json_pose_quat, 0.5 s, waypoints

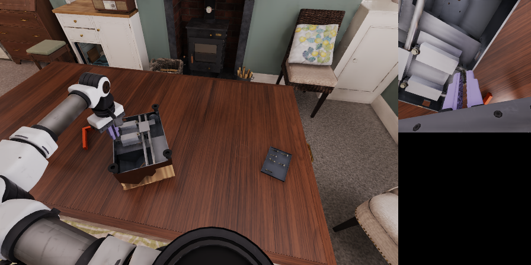R 643 420 144, -1 9 -100, -94 33 4, 8. Base. Head 11 48. Camera 247 15 674, 66 13 -74, 19 -98 0
{"arm": {"position": [0.643, 0.420, 0.144], "rotation": [0.024, -0.579, 0.814, 0.039], "gripper": 0.008}, "base": [0.000, 0.000, 0.000], "head": [0.189, 0.839]}

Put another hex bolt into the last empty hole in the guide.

{"arm": {"position": [0.644, 0.419, 0.140], "rotation": [0.088, -0.580, 0.805, 0.087], "gripper": 0.000}, "head": [0.174, 0.839]}
